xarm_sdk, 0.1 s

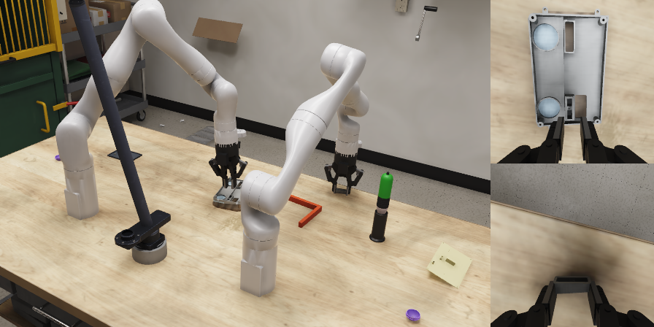R 635 -331 30, 0 1 -100, 25 -97 -1, 36. L 364 -37 89, 2 -8 -100, 22 -97 9, 19. Camera -912 -861 917, 77 46 -45, 52 -85 2
right.set_servo_cartesian([635.2, -330.9, 29.8, -179.7, -0.3, 14.2])
right.set_gripper_position(363)
left.set_servo_cartesian([363.5, -36.9, 89.2, 175.1, 0.1, 12.8])
left.set_gripper_position(188)

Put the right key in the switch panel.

right.set_servo_cartesian([633.2, -325.7, 45.5, -179.0, -0.5, 15.9])
right.set_gripper_position(272)
left.set_servo_cartesian([363.5, -36.9, 91.2, 175.1, 0.2, 12.8])
